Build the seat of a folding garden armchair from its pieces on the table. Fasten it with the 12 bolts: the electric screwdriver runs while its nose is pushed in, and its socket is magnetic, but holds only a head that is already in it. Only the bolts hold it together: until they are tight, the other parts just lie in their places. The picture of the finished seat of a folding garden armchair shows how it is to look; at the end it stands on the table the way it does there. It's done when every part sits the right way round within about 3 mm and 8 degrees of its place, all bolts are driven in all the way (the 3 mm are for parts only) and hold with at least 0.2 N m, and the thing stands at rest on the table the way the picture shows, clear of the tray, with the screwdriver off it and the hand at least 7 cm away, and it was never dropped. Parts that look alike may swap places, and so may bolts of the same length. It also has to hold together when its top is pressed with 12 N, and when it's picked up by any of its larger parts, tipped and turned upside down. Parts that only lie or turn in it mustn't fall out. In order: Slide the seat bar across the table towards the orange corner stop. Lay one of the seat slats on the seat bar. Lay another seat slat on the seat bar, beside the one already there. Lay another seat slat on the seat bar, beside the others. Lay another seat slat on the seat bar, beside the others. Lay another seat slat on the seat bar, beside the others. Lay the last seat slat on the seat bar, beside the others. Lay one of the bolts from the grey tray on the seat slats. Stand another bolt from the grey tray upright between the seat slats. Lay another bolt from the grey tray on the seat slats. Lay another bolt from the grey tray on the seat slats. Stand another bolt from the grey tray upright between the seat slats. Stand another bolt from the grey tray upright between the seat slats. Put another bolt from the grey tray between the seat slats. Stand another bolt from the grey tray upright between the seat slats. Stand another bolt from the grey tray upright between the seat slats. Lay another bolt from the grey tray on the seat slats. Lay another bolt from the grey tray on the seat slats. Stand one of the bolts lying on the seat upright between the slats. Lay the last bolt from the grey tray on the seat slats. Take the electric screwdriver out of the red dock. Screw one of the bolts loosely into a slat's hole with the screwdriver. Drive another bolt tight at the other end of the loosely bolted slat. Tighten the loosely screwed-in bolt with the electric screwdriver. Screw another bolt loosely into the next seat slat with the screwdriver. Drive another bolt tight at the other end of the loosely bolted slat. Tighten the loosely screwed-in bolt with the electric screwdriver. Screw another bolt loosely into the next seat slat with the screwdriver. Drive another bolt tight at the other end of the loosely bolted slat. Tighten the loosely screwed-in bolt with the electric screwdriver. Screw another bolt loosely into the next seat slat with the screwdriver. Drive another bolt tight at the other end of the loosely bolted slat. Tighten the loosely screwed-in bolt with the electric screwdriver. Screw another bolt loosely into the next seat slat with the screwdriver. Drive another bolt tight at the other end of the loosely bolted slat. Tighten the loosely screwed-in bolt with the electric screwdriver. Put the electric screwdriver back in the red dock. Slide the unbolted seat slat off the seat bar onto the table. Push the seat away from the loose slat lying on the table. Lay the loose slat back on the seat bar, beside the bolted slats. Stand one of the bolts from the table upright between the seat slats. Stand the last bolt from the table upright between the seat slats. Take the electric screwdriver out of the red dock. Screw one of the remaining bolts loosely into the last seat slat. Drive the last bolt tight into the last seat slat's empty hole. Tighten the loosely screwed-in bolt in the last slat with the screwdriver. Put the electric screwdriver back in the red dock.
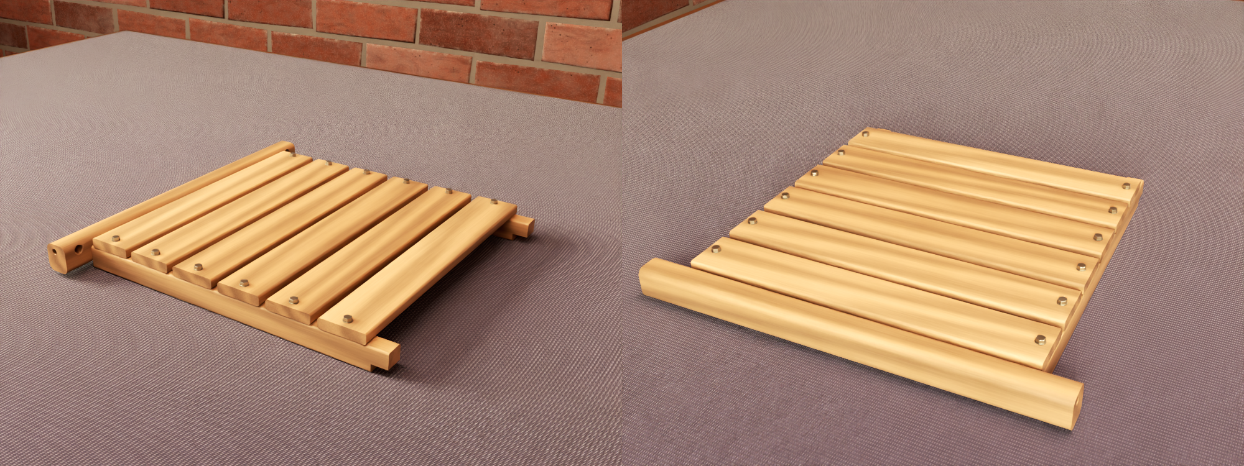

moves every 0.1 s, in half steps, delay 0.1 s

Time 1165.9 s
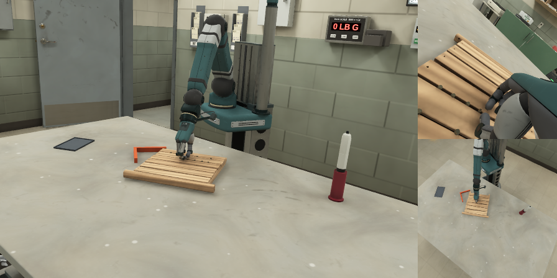C517 R492618569508600497460500409003t518534606i518560608m507543572e513499653

Rm500500502
R500496500
R500480500
R498460500
R494438502502498502500
